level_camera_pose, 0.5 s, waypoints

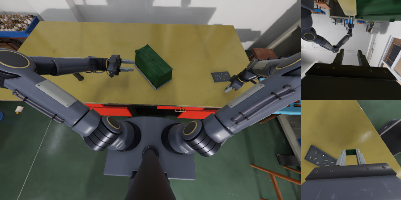R 556 636 357, 0 100 0, -64 0 -77, 31. L -106 453 405, 100 1 -5, 5 0 100, 43. Base. Camera 1470, 0 92 39, 100 0 0
R639659339500600500436500423031 L474613351600501495505500600043 B500500500

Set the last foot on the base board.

R596645352500600500484500401000 L473613351600501495505499600043
